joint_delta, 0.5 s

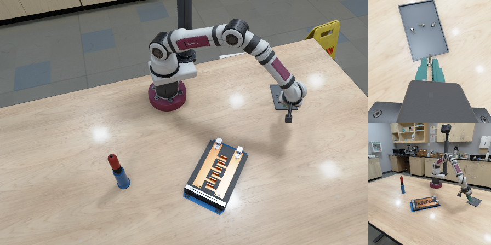R joints -48 57 74 21 65 -137, 244 455 56, -37 35 -86, 61 79 6, 8. Camera 839 -153 972, -57 15 -81, 29 96 -2

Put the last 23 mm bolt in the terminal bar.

R552432528327405681492
